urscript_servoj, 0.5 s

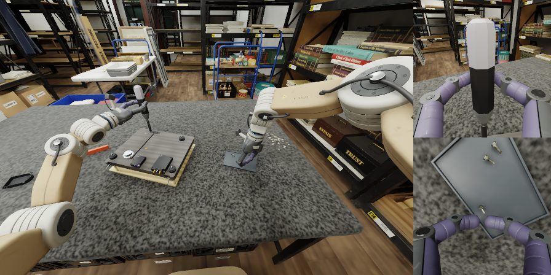R joints 113 10 -139 69 -48 37 -147, 501 -204 783, -4 9 -100, 53 -84 -10, 6, tips 0 -11 130, 0 11 131. L joints 49 13 3 70 -39 -17 112, 718 244 983, 90 -43 -2, -43 -90 1, 25, tips 0 22 145, 0 -20 146. Torso joints 375. Base. Head -4 39. Camera 122 -6 1255, 77 -6 -63, -8 -100 0
servoj([1.9730, 0.1674, -2.4176, 1.2007, -0.8375, 0.6459, -2.5723]) # right
rq_move(244) # right
set_thumb([0.000, -0.011, 0.130]) # right
set_index([0.000, 0.011, 0.131]) # right
servoj([0.8578, 0.2314, 0.0558, 1.2210, -0.6808, -0.3050, 1.9631]) # left
rq_move(204) # left
set_thumb([0.000, 0.022, 0.145]) # left
set_index([0.000, -0.020, 0.146]) # left
set_torso([0.375])
set_base([0.000, 0.000, 0.0000])
set_head([-0.0764, 0.6820])

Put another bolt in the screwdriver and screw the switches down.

servoj([1.9718, 0.1656, -2.4190, 1.1964, -0.8373, 0.6488, -2.5736]) # right
servoj([0.8526, 0.2317, 0.0551, 1.2098, -0.6783, -0.2951, 1.9552]) # left
rq_move(235) # left
set_thumb([0.000, -0.008, 0.130]) # left
set_index([0.000, 0.023, 0.121]) # left
set_head([-0.0791, 0.6827])
